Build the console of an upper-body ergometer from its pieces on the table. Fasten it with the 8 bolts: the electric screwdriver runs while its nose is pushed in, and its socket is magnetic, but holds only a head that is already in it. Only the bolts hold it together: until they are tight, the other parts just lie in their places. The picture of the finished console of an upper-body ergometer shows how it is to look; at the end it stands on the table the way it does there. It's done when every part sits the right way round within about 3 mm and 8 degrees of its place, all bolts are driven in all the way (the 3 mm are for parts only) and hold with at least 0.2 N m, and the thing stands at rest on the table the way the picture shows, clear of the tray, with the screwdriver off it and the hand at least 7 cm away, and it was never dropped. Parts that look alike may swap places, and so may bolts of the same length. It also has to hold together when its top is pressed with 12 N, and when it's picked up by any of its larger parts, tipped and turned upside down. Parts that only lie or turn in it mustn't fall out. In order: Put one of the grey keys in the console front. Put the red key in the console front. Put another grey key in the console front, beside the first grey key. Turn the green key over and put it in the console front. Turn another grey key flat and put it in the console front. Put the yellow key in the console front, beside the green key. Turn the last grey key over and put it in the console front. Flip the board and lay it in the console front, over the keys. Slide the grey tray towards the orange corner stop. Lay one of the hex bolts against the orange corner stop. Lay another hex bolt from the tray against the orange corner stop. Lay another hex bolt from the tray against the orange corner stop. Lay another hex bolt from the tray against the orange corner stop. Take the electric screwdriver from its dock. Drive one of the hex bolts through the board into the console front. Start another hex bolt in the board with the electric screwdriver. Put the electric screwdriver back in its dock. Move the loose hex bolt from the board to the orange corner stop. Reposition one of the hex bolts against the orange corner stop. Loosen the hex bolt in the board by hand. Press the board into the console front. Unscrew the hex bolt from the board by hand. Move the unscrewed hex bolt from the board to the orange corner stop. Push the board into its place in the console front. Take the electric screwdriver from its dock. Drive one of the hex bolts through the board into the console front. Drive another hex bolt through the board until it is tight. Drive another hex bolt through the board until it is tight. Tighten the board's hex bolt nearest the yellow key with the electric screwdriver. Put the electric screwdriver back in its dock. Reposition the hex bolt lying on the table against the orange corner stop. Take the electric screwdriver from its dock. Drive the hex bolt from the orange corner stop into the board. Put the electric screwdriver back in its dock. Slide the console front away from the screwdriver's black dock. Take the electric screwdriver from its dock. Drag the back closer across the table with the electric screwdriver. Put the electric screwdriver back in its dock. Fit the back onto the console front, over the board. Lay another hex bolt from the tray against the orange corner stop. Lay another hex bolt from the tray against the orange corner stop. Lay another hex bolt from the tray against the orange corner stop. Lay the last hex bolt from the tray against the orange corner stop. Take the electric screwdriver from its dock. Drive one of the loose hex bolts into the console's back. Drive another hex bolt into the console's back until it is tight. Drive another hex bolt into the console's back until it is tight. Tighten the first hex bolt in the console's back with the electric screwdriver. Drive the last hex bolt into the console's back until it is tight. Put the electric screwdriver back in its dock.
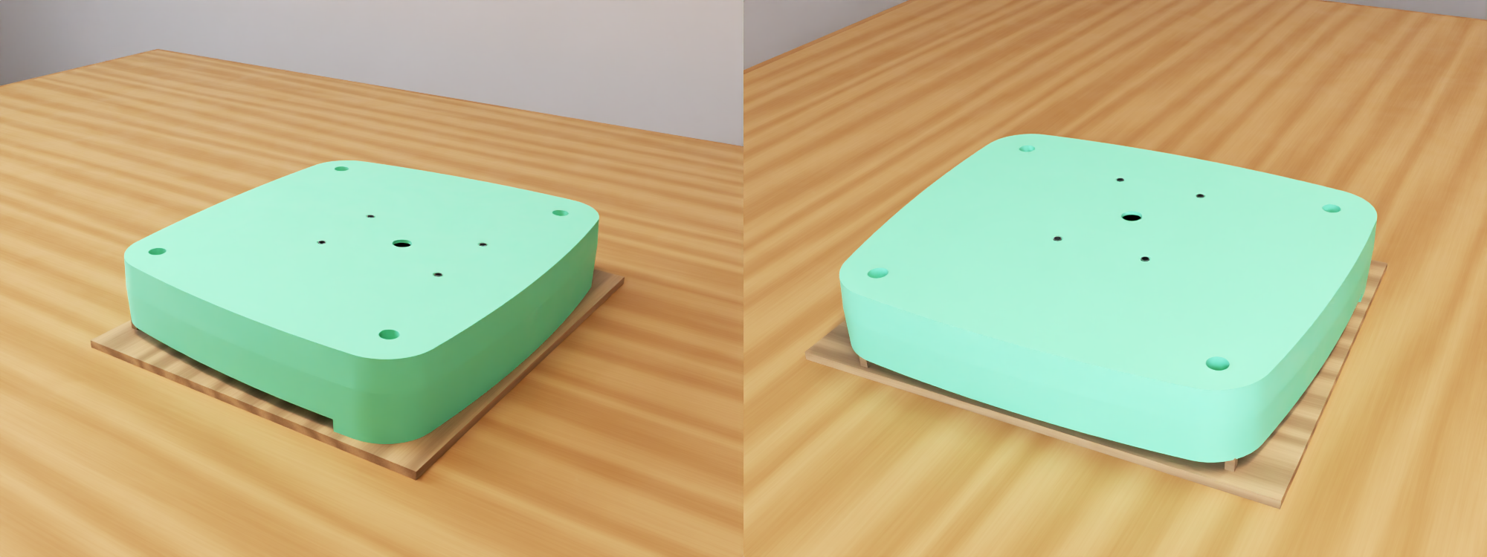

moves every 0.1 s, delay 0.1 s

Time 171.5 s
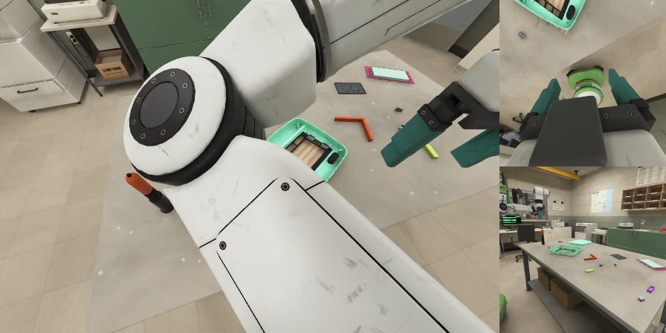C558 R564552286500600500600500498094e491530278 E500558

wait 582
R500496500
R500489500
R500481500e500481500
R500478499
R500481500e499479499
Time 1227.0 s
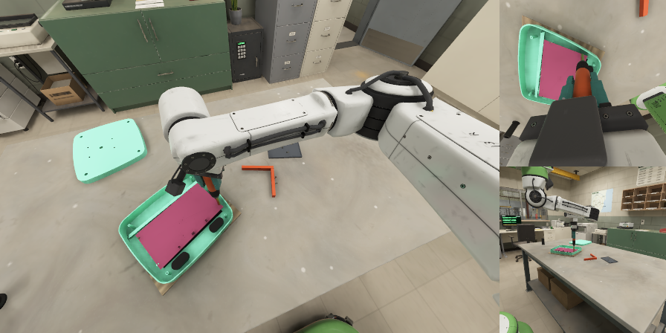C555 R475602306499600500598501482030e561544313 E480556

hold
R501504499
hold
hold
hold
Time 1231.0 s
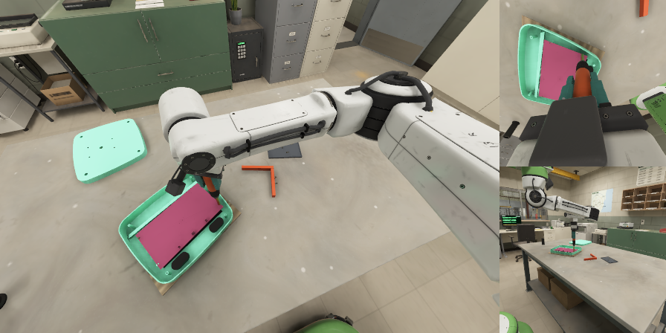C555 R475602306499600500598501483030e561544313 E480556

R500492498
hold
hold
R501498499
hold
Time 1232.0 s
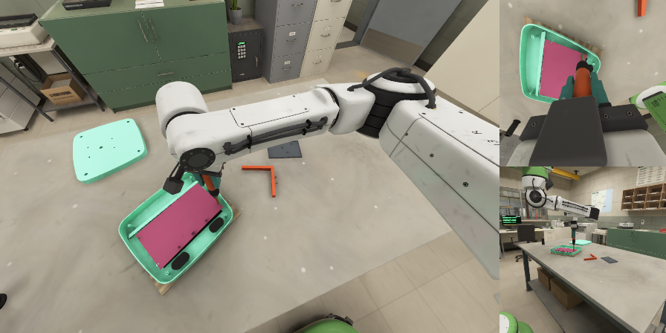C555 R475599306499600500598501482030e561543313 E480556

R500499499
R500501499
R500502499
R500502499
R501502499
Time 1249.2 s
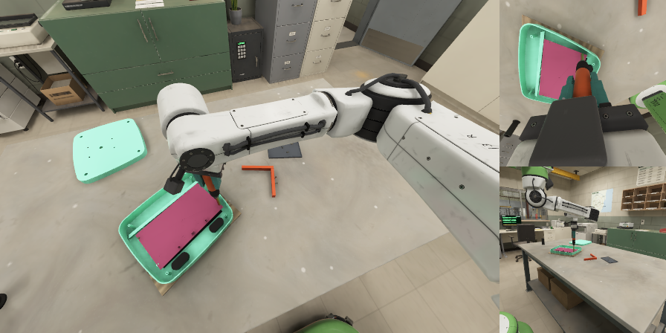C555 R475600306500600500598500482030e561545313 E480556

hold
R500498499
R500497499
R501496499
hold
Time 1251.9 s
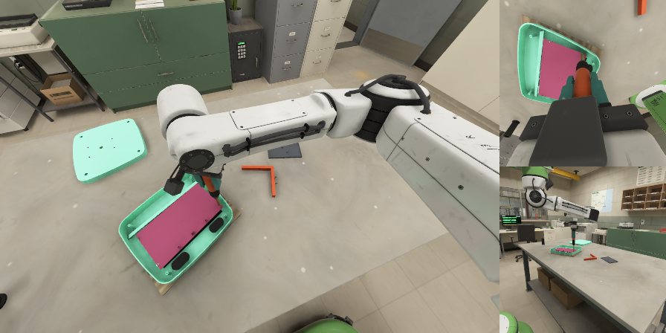C555 R475601306500600500598500482030e561546313 E480556

R501504499
R502505499
hold
hold
R501503500
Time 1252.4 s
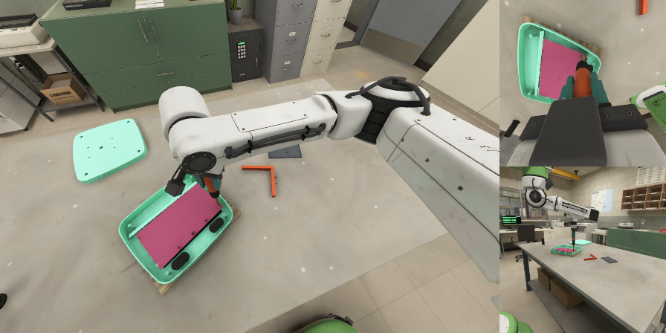C555 R475601306499600500598501482030e561546313 E480556

hold
R501504501
R500504500
hold
R500503499
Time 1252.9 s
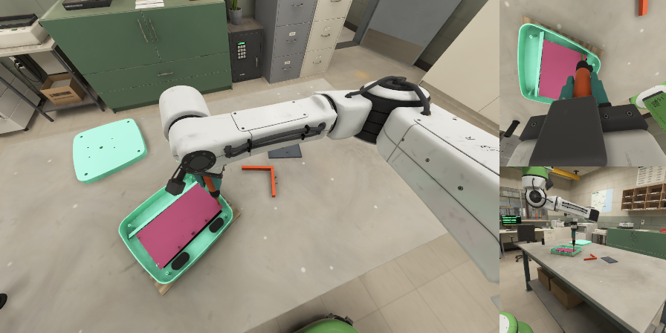C555 R475601306499600500598501482030e561546313 E480556

hold
R500503499
hold
R500502498
hold
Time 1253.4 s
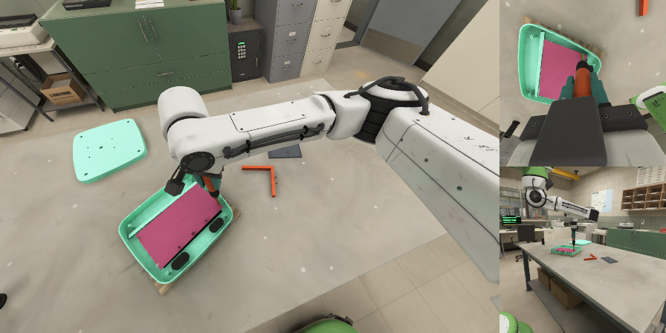C555 R475601306499600500598501483030e561546313 E480556

R501503498
hold
hold
R501502499
hold
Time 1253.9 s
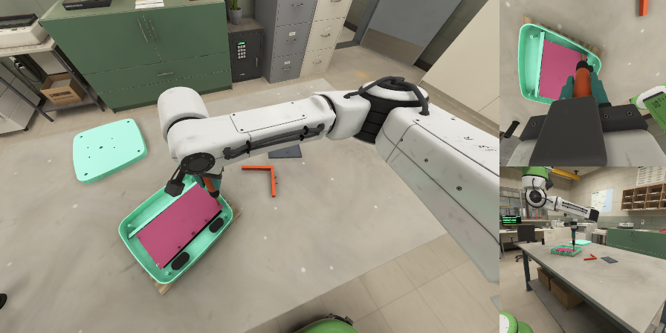C555 R475601306499600501598501483030e561546313 E480556

hold
hold
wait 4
R502503499
hold
hold
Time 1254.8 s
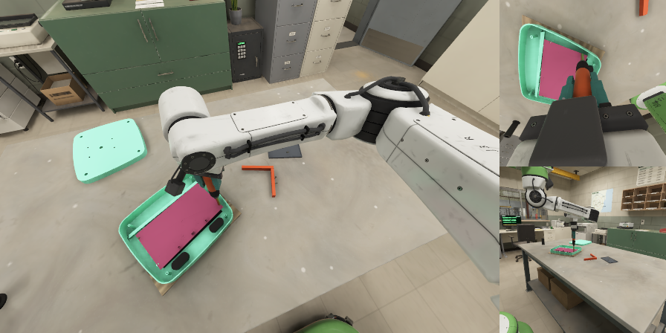C555 R475601306499600500598501482030e561546313 E480556

R501504499
hold
R501504499
R501504498
hold
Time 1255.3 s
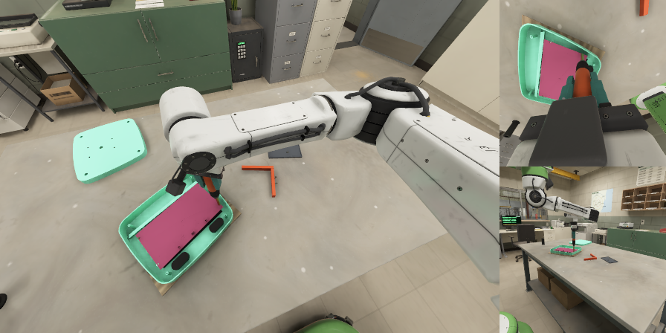C555 R475602306499600500598501483030e561547313 E480556

R501504498
hold
hold
hold
R501504499
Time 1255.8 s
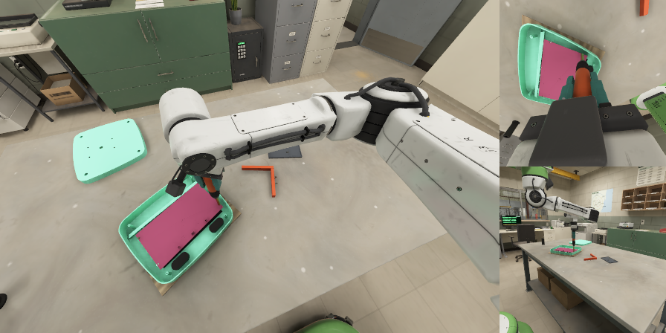C555 R475602306499600500598501483030e561547313 E480556

hold
hold
hold
hold
hold
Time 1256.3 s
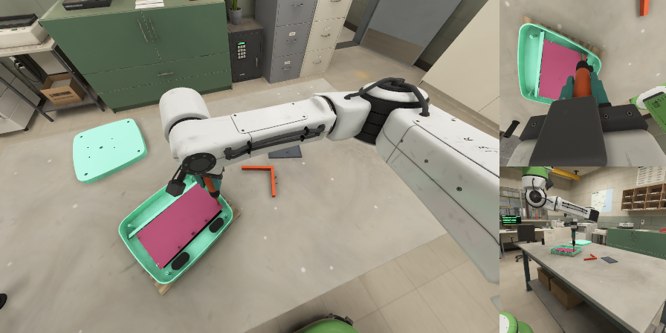C555 R475602306499600500598501483030e561547313 E480556

hold
hold
hold
hold
hold
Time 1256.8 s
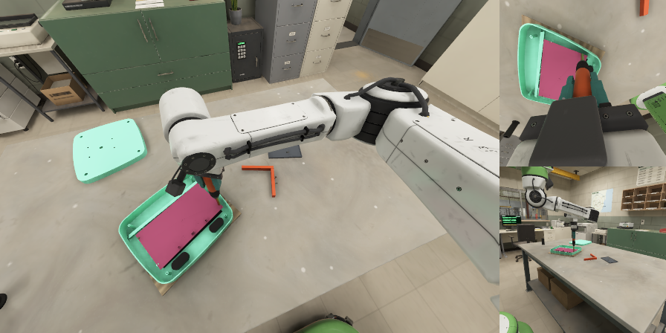C555 R475602306499600500598501483030e561547313 E480556

hold
hold
hold
hold
R501505499
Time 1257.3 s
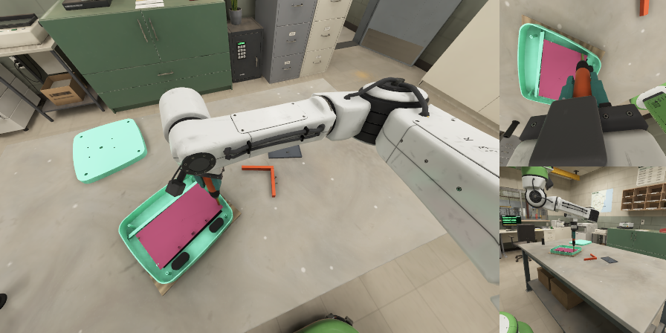C555 R475602306499600500598501483030e561547313 E480556

hold
hold
hold
R501505499
hold
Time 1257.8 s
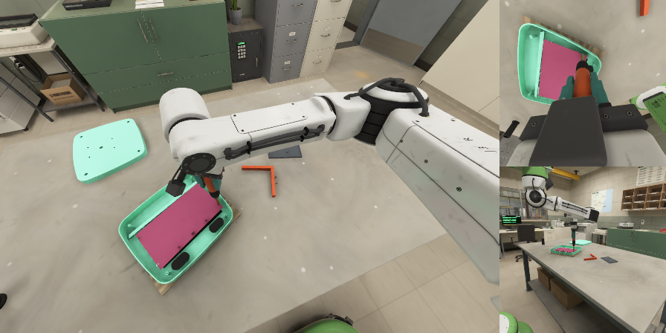C555 R475602306499600500598501483030e561547313 E480556

hold
hold
hold
hold
hold
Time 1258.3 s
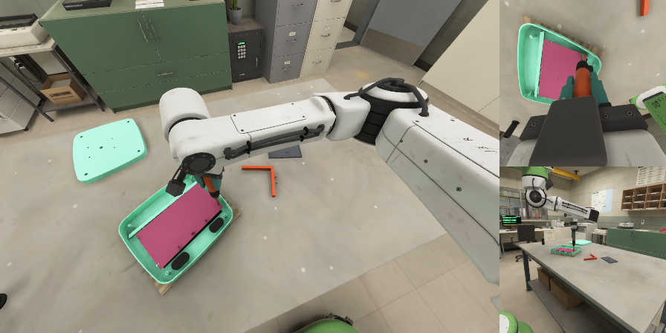C555 R475602306499600500598501483030e561547313 E480556

hold
hold
hold
hold
hold
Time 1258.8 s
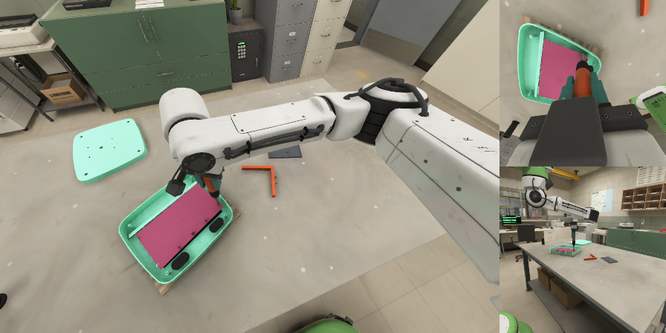C555 R475602306499600500598501483030e561547313 E480556

hold
hold
hold
hold
hold
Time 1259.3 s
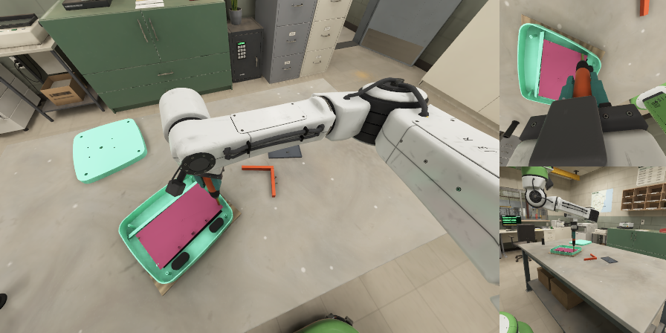C555 R475602306499600500598501483030e561547313 E480556

R501506499
hold
hold
hold
hold
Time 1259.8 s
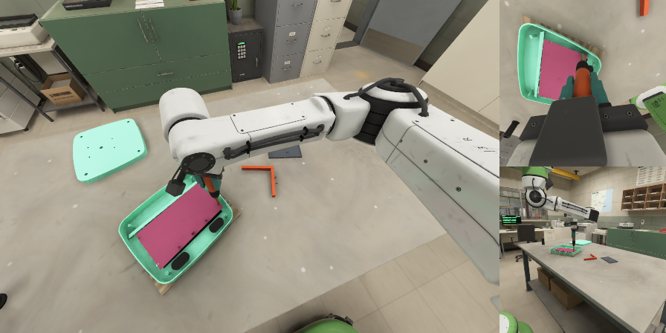C555 R475602306499600500598501483030e561547313 E480556

R501506498
hold
hold
hold
hold
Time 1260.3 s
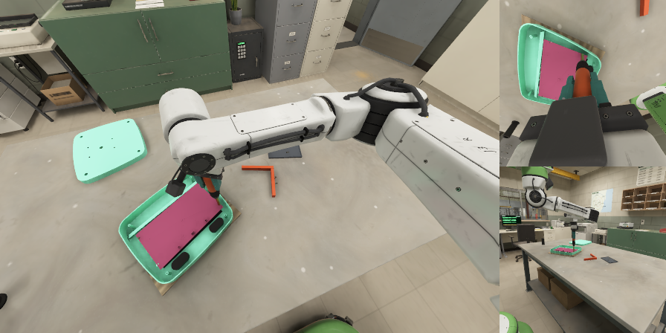C555 R475602306499600500598501483030e561547313 E480556

hold
hold
R501506499
hold
hold
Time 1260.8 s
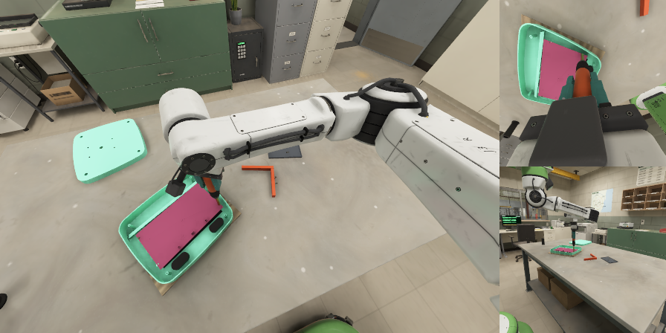C555 R475602306499600500598501483030e561547313 E480556

hold
hold
R501505499
R501498499
R501493499
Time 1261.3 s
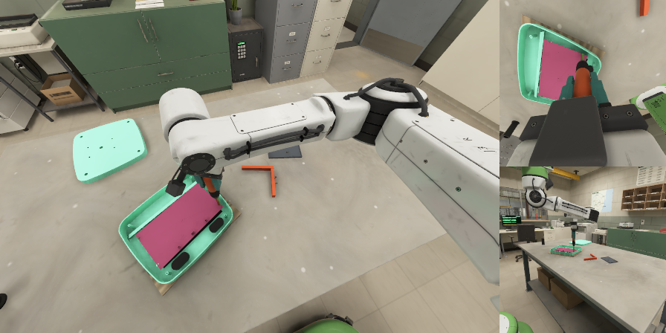C555 R475602306499600500598501483030e561547313 E480556

R501494498
hold
hold
hold
hold
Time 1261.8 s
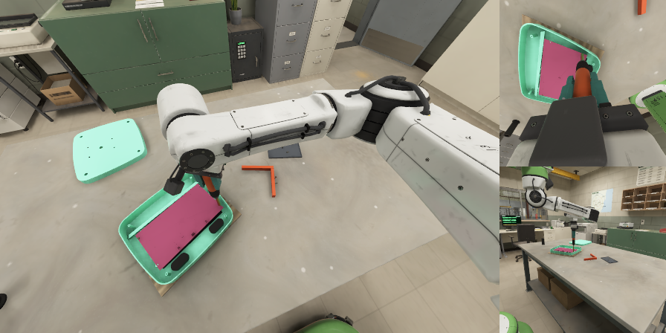C555 R475600306500600499598500482030e561546313 E480556

hold
R500498501
R500497501
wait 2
R500500500
R500501500
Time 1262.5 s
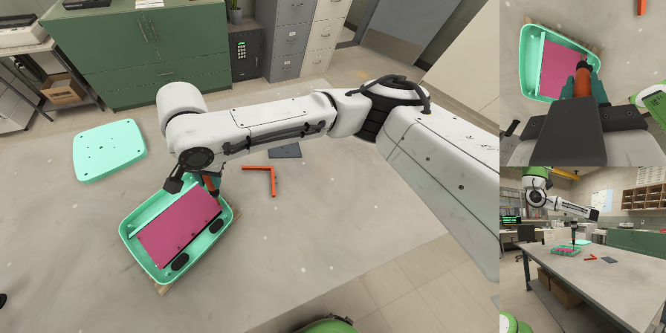C555 R475600306500600499598500482030e561546313 E480556

R500501500
R500501500
R500501500
R500499500
hold
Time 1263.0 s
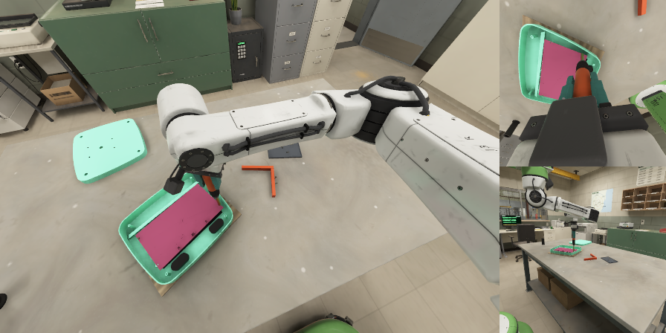C555 R475601306500600499598500482030e561546313 E480556

hold
hold
hold
hold
hold
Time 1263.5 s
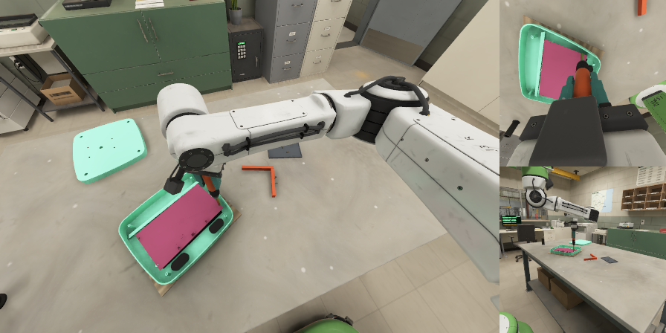C555 R475600306500600499598500482030e561546313 E480556

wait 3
R501500500
R501501499
R500502499
hold
R499503499
R500504499
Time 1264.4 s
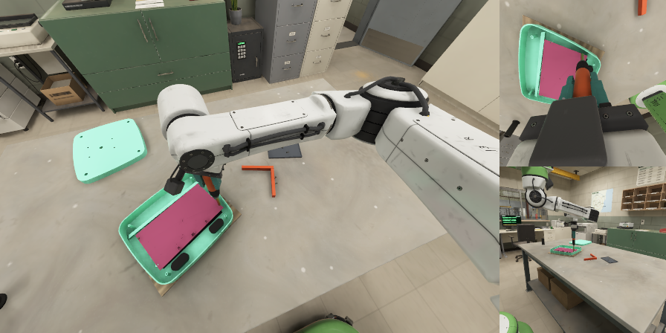C555 R475601306500600500598500482030e561546313 E480556

R501504499
R501504499
R500505499
R500505500
hold
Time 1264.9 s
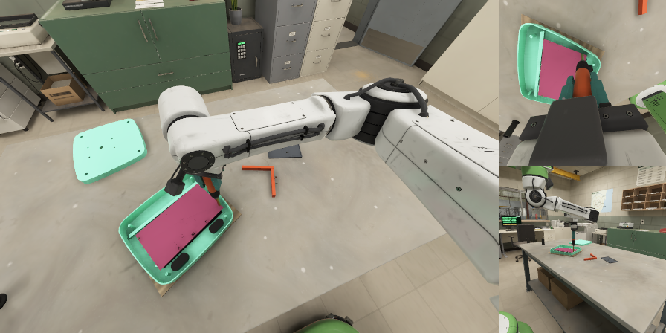C555 R475602306500600499598500482030e561547313 E480556

R501502501
hold
hold
R500503501
hold
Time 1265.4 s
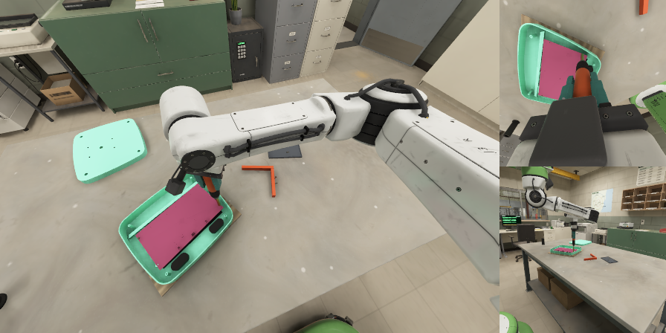C555 R475602306499600499598501482030e561547312 E480556

hold
R500502500
hold
hold
R500503500
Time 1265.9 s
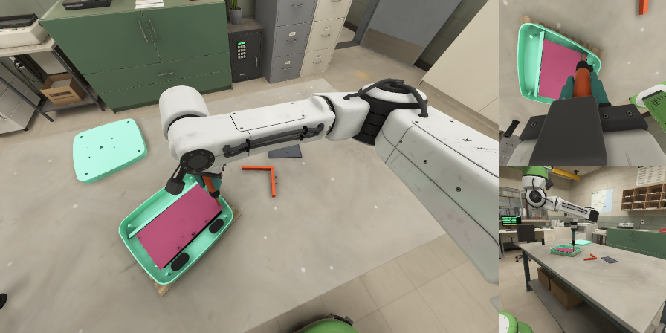C555 R475602306500600499598500482030e561547313 E480556

hold
hold
hold
R501503500
hold
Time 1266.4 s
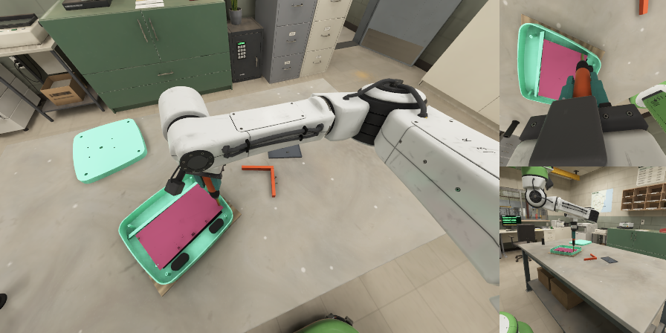C555 R475602306500600499598500482030e561547313 E480556

hold
hold
hold
hold
hold
